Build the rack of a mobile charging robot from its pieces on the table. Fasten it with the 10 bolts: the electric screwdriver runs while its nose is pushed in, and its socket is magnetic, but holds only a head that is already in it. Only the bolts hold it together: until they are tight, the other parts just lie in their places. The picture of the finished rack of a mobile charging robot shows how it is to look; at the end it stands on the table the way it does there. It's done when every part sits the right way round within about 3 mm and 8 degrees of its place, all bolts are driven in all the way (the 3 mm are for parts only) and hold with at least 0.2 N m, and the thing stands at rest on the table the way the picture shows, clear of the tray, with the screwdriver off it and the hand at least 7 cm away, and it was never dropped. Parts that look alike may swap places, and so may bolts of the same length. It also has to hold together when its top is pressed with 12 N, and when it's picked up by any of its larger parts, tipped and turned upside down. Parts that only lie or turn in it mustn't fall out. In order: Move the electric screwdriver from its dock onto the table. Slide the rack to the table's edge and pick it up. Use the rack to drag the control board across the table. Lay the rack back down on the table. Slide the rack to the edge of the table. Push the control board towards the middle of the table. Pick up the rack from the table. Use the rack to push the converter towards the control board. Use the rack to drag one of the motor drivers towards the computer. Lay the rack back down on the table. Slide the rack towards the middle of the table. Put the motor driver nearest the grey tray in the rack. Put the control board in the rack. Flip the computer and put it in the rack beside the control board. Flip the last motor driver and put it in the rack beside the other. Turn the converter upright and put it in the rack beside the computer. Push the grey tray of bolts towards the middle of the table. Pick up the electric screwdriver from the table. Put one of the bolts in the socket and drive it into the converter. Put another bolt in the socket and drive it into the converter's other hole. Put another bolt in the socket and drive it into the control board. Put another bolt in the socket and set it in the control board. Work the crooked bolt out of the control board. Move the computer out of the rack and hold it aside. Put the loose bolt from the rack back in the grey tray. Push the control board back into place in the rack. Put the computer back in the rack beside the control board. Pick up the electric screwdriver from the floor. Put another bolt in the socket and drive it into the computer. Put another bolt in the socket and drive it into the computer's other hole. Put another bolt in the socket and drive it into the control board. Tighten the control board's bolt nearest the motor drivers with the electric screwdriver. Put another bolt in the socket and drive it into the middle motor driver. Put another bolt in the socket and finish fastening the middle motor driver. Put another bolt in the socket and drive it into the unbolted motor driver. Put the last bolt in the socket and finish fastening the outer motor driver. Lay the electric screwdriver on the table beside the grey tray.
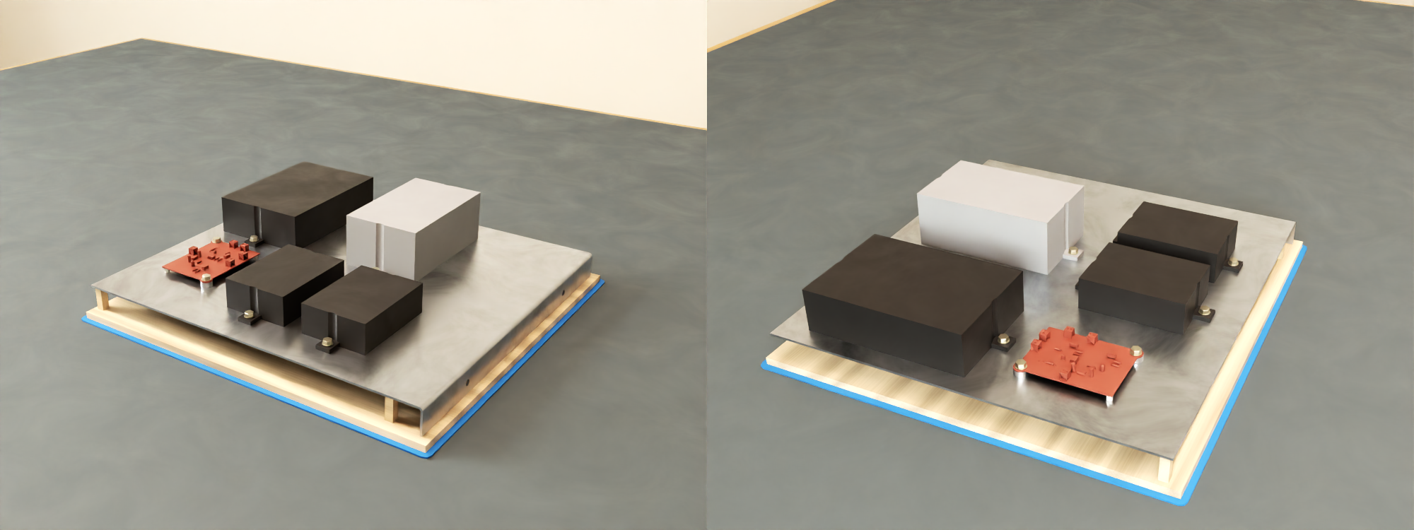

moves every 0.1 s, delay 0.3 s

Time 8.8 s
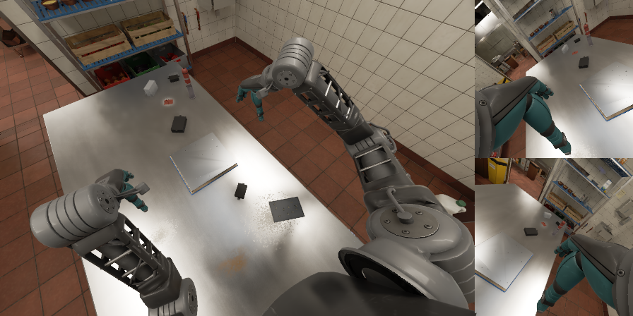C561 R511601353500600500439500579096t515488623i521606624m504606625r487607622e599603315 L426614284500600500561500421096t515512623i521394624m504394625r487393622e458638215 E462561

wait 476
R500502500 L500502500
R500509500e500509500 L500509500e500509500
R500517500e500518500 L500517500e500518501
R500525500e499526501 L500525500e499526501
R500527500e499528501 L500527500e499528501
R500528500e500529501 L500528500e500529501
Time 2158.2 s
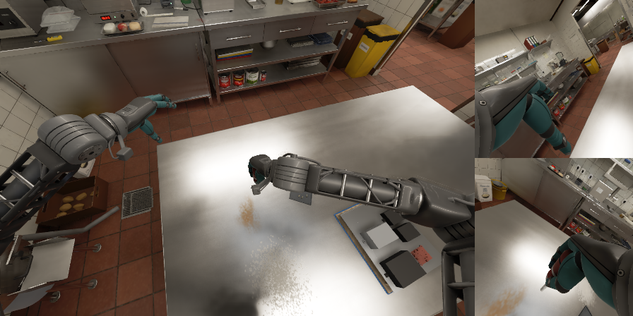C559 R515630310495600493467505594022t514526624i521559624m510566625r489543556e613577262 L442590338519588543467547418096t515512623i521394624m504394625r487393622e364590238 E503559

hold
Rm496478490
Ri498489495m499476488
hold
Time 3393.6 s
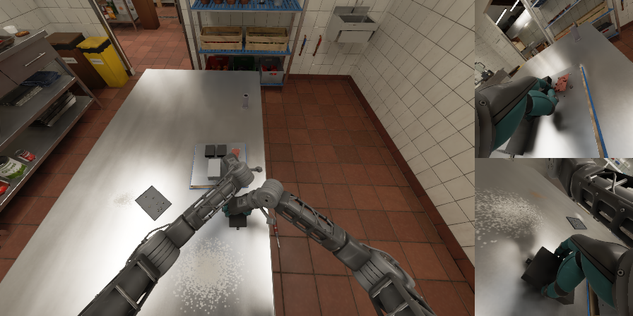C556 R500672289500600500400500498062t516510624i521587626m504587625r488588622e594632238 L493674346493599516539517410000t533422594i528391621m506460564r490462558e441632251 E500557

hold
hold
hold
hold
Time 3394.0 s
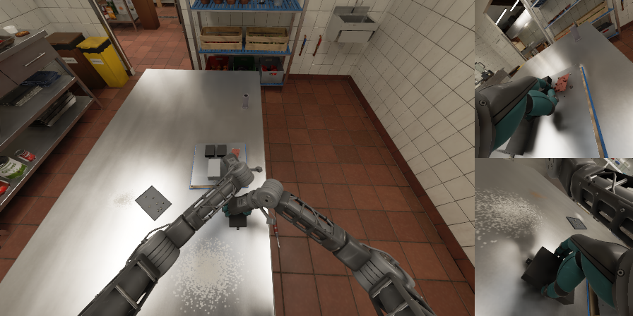C556 R500672289500600500400500498062t516510624i521587626m504587625r488588622e594632238 L493674346493599516539517410000t533422594i528391621m506460564r490462558e441632251 E500557

hold
hold
hold
hold
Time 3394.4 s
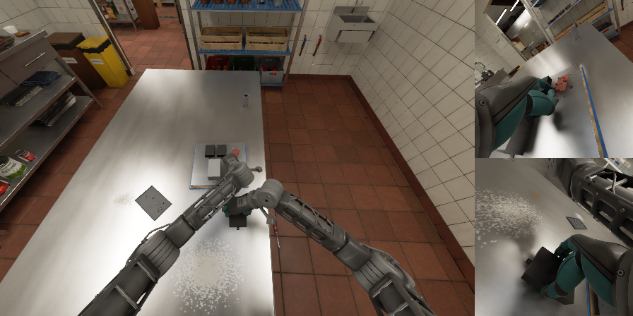C556 R500672289500600500400500498062t516510624i521587626m504587625r488588622e594632238 L493674346493599516539517410000t533422594i528391621m506460564r490462558e441632251 E500557

hold
hold
hold
hold
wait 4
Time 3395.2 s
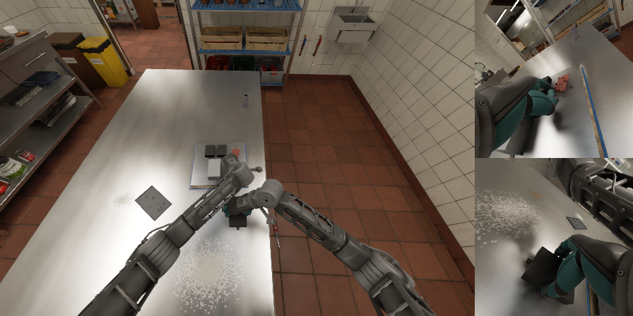C556 R500672289500600500400500498062t516510624i521587626m504587625r488588622e594632238 L493674346493599516539517410000t533422594i528391621m506460564r490462558e441632251 E500557

hold
Rm500492499
Rt499518498
hold
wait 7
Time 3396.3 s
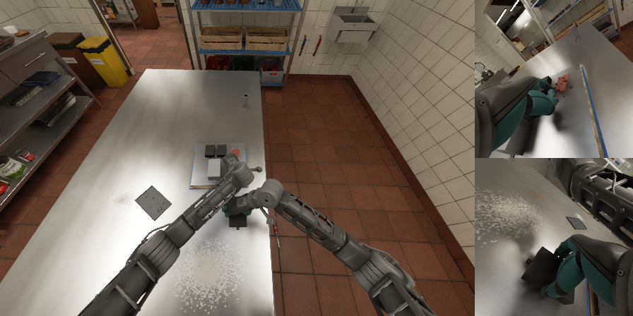C556 R500672289500600500400500498062t515510624i521587626m504587625r488588622e594632238 L493674346493599516539517410000t533422594i528391621m506460564r490462558e441632251 E500557

hold
hold
hold
hold
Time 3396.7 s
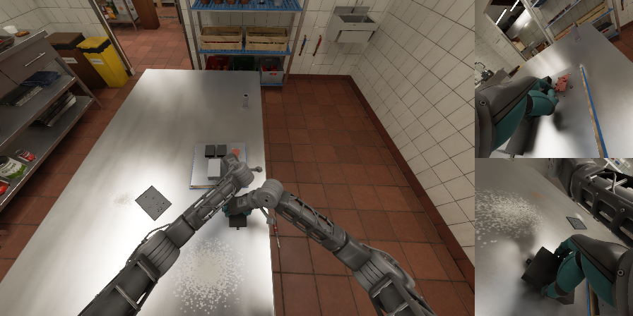C556 R500672289500600500400500498062t515510624i521587626m504587625r488588622e594632238 L493674346493599516539517410000t533422594i528391621m506460564r490462558e441632251 E500557

L501500500
hold
L502499500
hold
L502499499
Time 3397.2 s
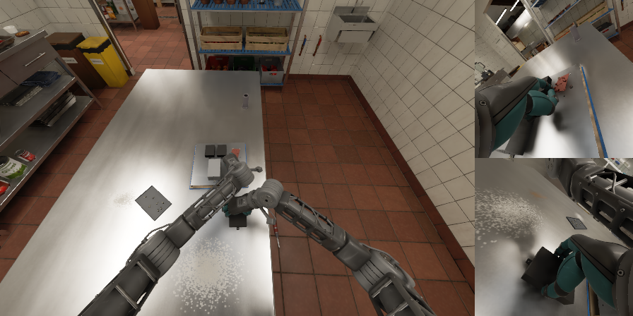C556 R500672289500600500400500498062t515510624i521587626m504587625r488588622e594632238 L494674346493599515539517410000t533422594i528391621m506460564r490462558e441632251 E500557

L502500499i501499500
hold
L502500500
Rt501517498i500492500m500493500r500498500 Li500501500
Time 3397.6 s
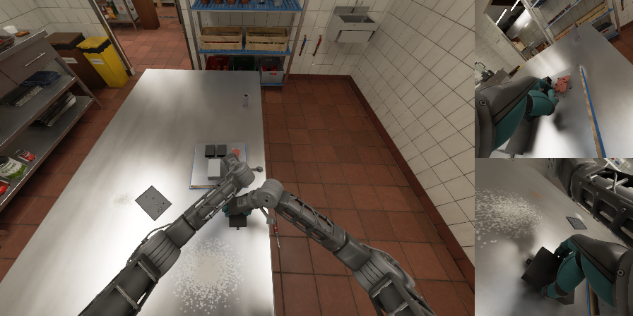C556 R500672289500600500400500498062t515510624i521587626m504587625r488588622e594632238 L494673346493599516539517410000t533422594i528390621m506460564r490462558e442632251 E500557

Rt501516498 L502499501
L502500500
Rt501515499i500493500 L502500500
Rm500494500 L502500500
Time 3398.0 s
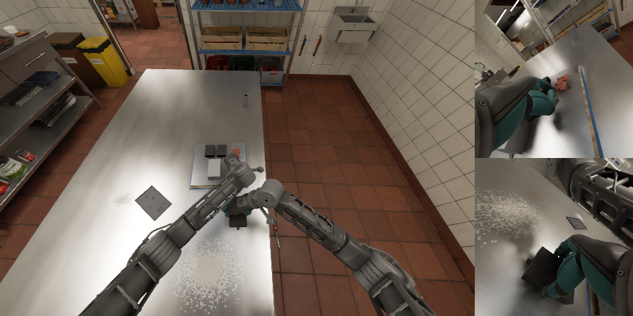C556 R500672289500600500400500498061t515511624i521587626m504587625r488588622e594632238 L495673346493599515539517410000t533422594i529390621m506460564r490462558e442632251 E500557

Rt500514499 L502499500
Rt500515499
Rt500516498r500498500 L501499500
Rr500498500
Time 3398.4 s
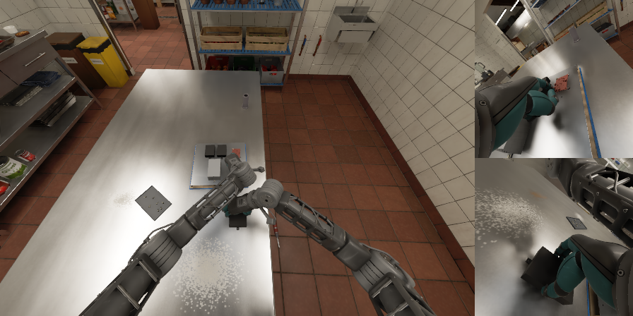C556 R500672289500600500400500498062t516510624i521587626m504587625r488588622e594632238 L496673346493599515539517410000t533422594i529390621m506460564r490462558e443632251 E500557

hold
Rt500514499
Rt499513499i500494500
Rt499511499i500495500
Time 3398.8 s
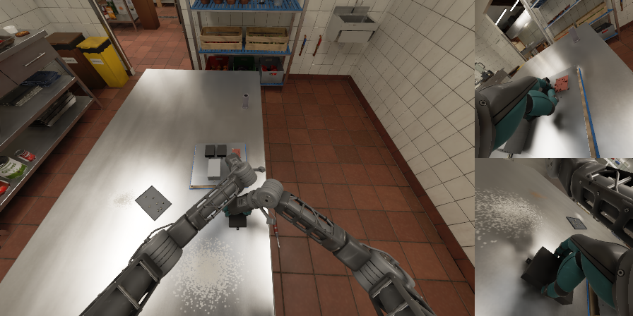C556 R500672289500600500400500498061t516511624i521587626m504587626r488587622e594632238 L496673346493599515539517410000t533422594i529390621m506460564r490462558e443632252 E500557

hold
hold
Rt499512499m501494499
hold
hold
hold
hold
hold
hold
hold
Rt500512499
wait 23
Rm500494498
hold
hold
hold
hold
hold
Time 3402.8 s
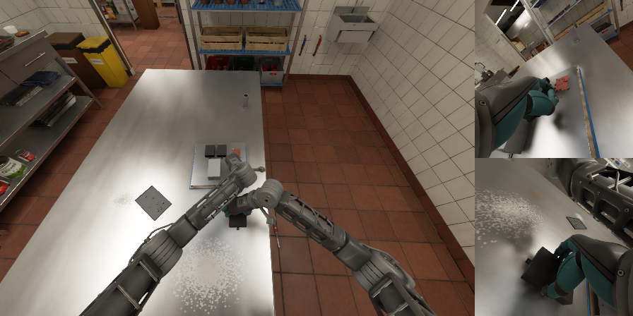C556 R500672289500600500400500498061t516510624i521587626m504587625r488587622e594632238 L496673346493599515539517410000t533422594i529390621m506460564r490462558e443632252 E500557

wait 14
Rt499512499
hold
hold
hold
hold
hold
hold
hold
hold
hold
hold
hold
L501500500
Rt500512499
L501500500
L501500501
hold
hold
Rt500513499i500494500 L500500500
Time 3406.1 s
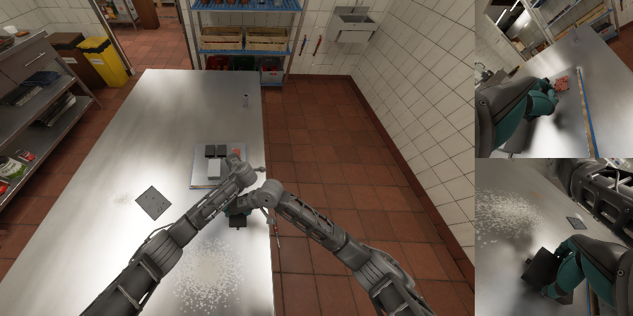C556 R500672289500600500400500498061t515510624i521587626m504587625r488587622e594632238 L496673346493599515539517410000t533422594i529390621m506460564r490462558e443632252 E500557

hold
hold
Ri500495500
Rt500512499
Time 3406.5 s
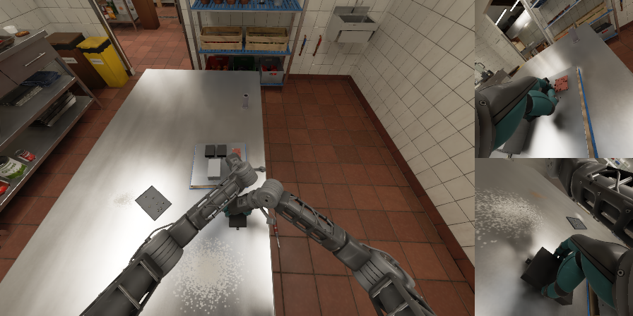C556 R500672289500600500400500498061t515510624i521587625m504586624r488587622e594632238 L496673346493599515539517410000t533422594i529390621m506460564r490462558e444631252 E500557

hold
hold
Rm500495500
hold
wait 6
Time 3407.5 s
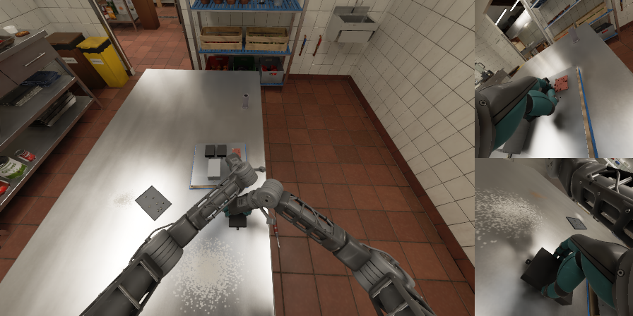C556 R500672289500600500400500498062t515510624i521587625m504587625r488587622e594632238 L496673346493599515539517410000t533422594i529390621m506460564r490462558e444631252 E500557

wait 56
L500498499
L499496498
L498492498
L497489498e493499501
L497486498
L498482499
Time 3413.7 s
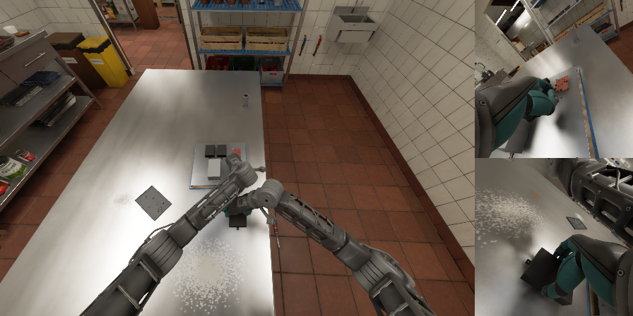C556 R500672289500600500400500498062t515510624i521587625m504587625r488587622e594632238 L496672346493599516539517410000t533422594i529390621m506460564r490462558e443632252 E500557

L498474501
L497466502
L495461502
L491460501501501500500e490493508
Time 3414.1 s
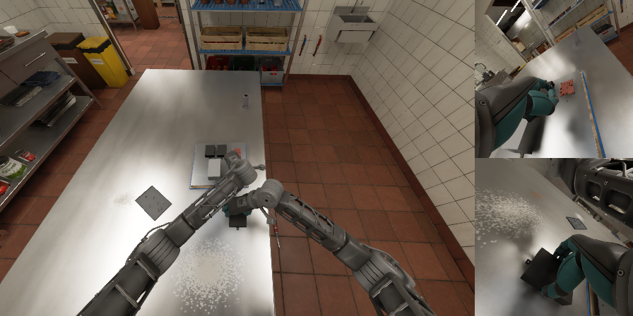C556 R500672289500600500400500498062t515510624i521587625m504587625r488587622e594632238 L495665345493599516539517410000t533422594i529390621m506460564r490462558e441631252 E500557

L483459499503506500500
L474459496505510500500
L467461491506513500500
L464462488506515500500
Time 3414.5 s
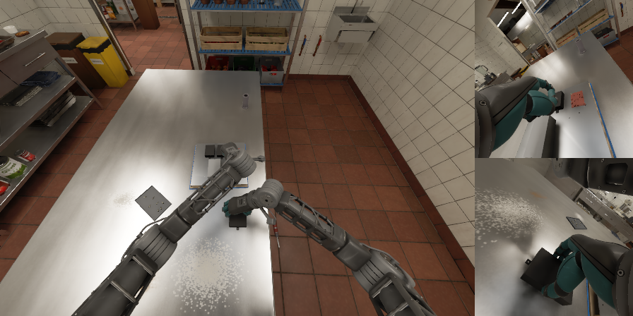C556 R500672289500600500400500498062t515510624i521587625m504587625r488587622e594632238 L492649346494598517538518409000t533422594i529390621m506460564r490462558e439629255 E500557

L462462488507515500500e449497488
L461462488507515500500
L460462488507515500500
L461462488507515501500
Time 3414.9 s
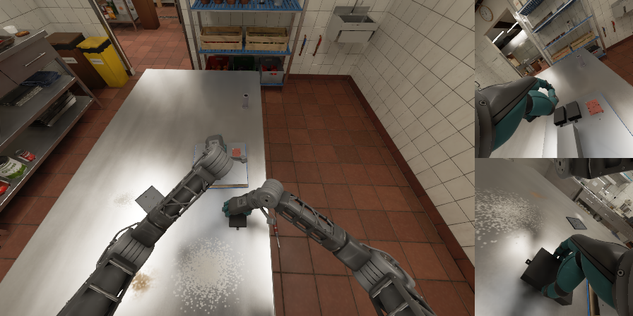C556 R500672289500600500400500498062t515510624i521587625m504587625r488587622e594632238 L479633342498596526520526406000t533422594i529390621m506460564r490462558e423629253 E500557

L461462489507515501500
L460462489507515500500
L459462489507515500500
L461462489507515500500
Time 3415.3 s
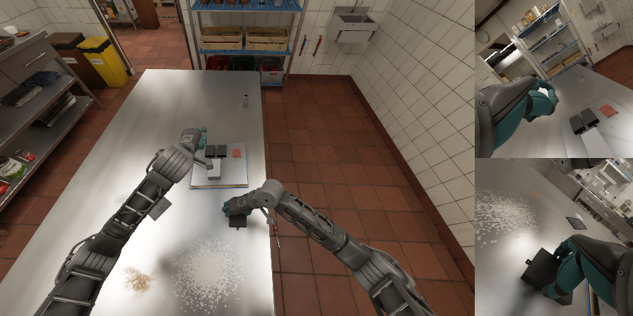C556 R500672289500600500400500498062t515510624i521587625m504587625r488587622e594632238 L463617338504593537499537407000t533422594i529390621m506460564r490462558e402627246 E500557

L464465490506514500500
L469470491505512500500
L478478494504509500500
L487487496502506499500
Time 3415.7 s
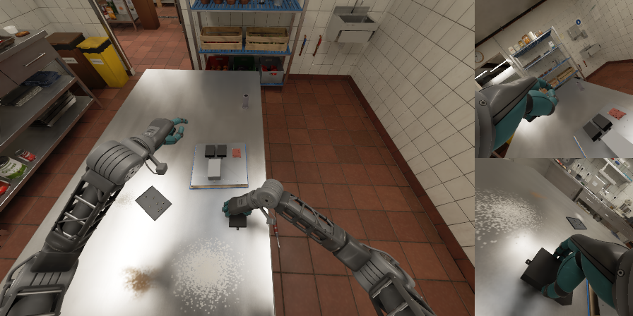C556 R500672289500600500400500498062t515510624i521587625m504587625r488587622e595632238 L447601333512589544480546414000t533422594i529390621m506460564r490462558e384619237 E500557

L494494499
hold
hold
hold
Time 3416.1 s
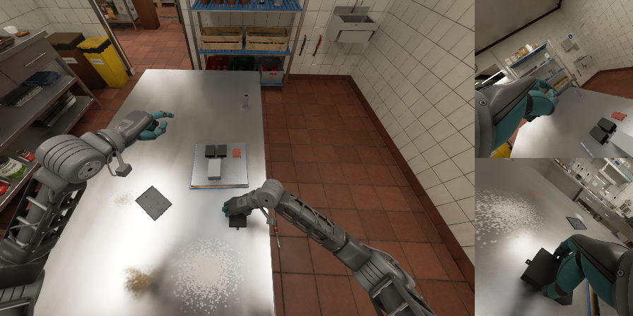C556 R500672289500600500400500498062t515510624i521587625m504587625r488587622e595632238 L439593331518587547470550419000t533422594i529390621m506460564r490462558e374612230 E500557

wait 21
R500498500
R500489500
R500479501
R500472504 L500500500
R500471509
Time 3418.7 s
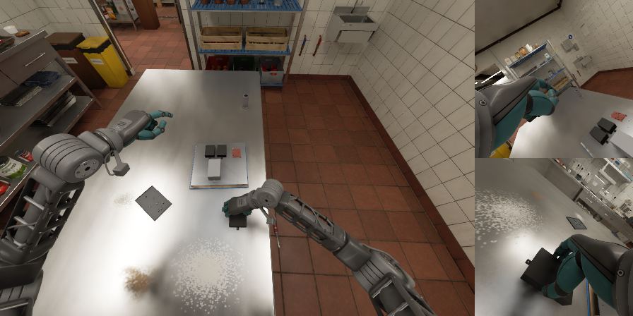C556 R500672289500600500400500498062t515510624i521587625m504587625r488587622e594632238 L439593331518587547470550419000t533422594i529390621m506460564r490462558e374612230 E500557

R499473519
R499479531
R499488542
R499495548
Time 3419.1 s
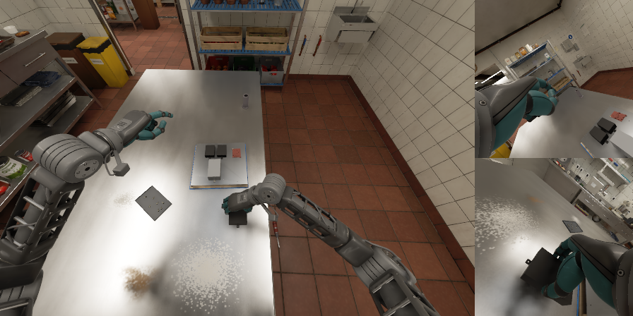C556 R500663290500600501400500498062t515510624i521587625m504587625r488587622e595630241 L439593331518587547470550419000t533422594i529390621m506460564r490462558e374612230 E500557

R499498550
R500498550
R500498550
R500498549
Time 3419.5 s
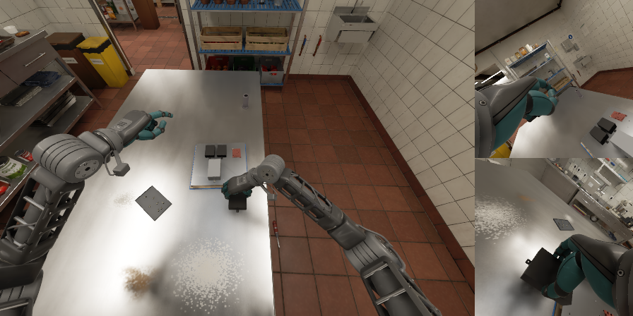C556 R500657306500600500400500498062t515510624i521587625m504587625r488587622e588626250 L439593331518587547470550419000t533422594i529390621m506460564r490462558e374612230 E500557

R500501545
R500504540
R500509530
R500513519
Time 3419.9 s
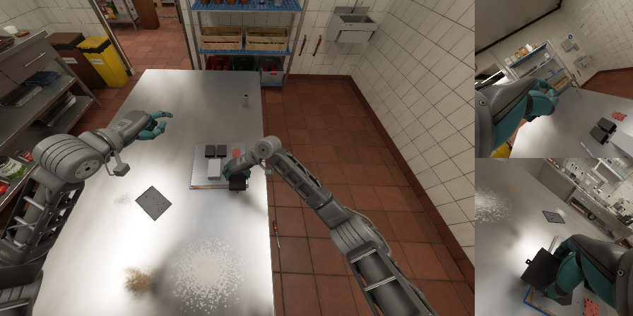C556 R500657326500600500400500498062t515510624i521587625m504587625r488587622e578619261 L439593331518587547470550419000t533422594i529390621m506460564r490462558e374612230 E500557

R500516509
R500515504
R500510501501500500500
hold
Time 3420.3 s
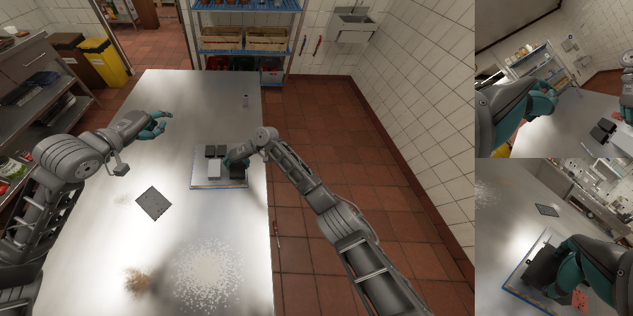C556 R500660339500600500400500498062t515510624i521587625m504587625r488587622e569614266 L439593331518587547470550419000t533422594i529390621m506460564r490462558e374612230 E500557

hold
hold
hold
hold
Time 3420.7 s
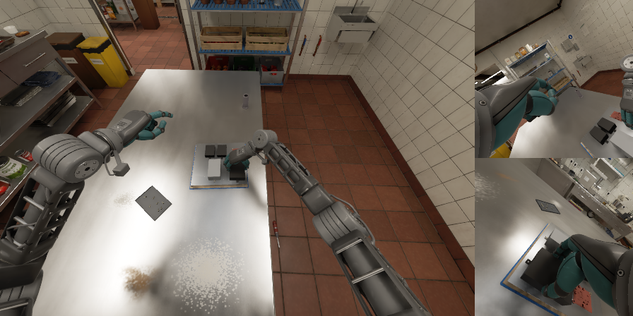C556 R500665340500600500400500498062t515510624i521587625m504587625r488587622e567614266 L439593331518587547470550419000t533422594i529390621m506460564r490462558e374612230 E500557

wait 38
Ri499495500
hold
hold
R500499501500499500500i500495500
R499499501501498500500
R498500501501497500500
R498501500
R499502500
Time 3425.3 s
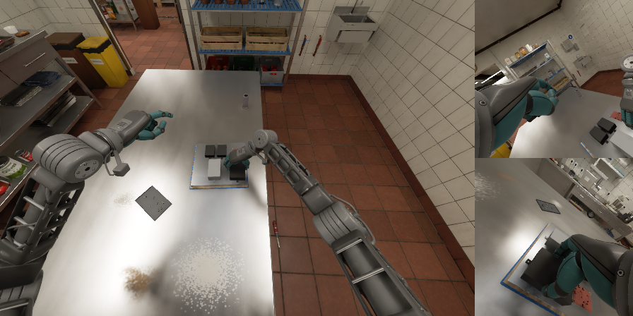C556 R500665340500600501400500497062t515510624i521587625m504586625r488587622e567614266 L439593331518587547470550419000t533422594i529390621m506460564r490462558e374612230 E500557

hold
hold
hold
hold
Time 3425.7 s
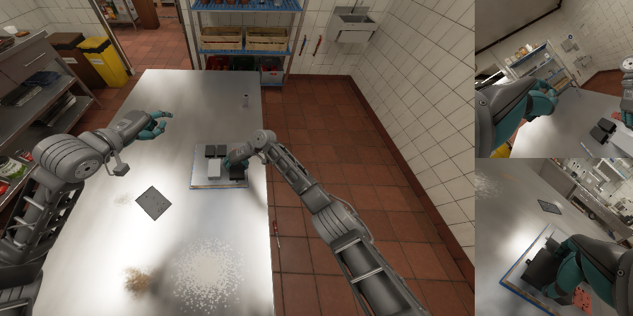C556 R499666340500600501400500495062t515510624i521587625m504586625r488587622e566614267 L439593331518587547470550419000t533422594i529390621m506460564r490462558e374612230 E500557

hold
hold
hold
hold
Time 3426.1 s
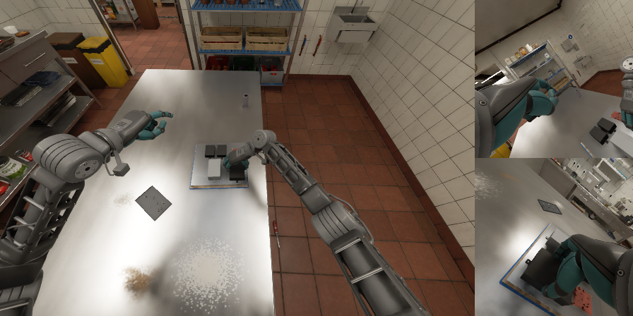C556 R499666340500600501400500495062t515510624i521587625m504587625r488586622e566614267 L439593331518587547470550419000t533422594i529390621m506460564r490462558e374612230 E500557

R500501500r500498500
R500502500
R500503500
hold
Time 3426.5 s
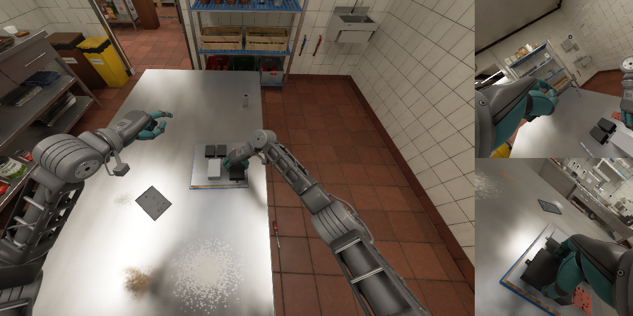C556 R499666340500600501400500495062t515510624i521587625m504587625r488586622e566614267 L439593331518587547470550419000t533422594i529390621m506460564r490462558e374612230 E500557

R500502500500500500500t500511499m500495500
hold
Ri500496500
hold
Rt500511500
Rt500509500i500497500m500496500e497504498
Le498497499
Rt500510499
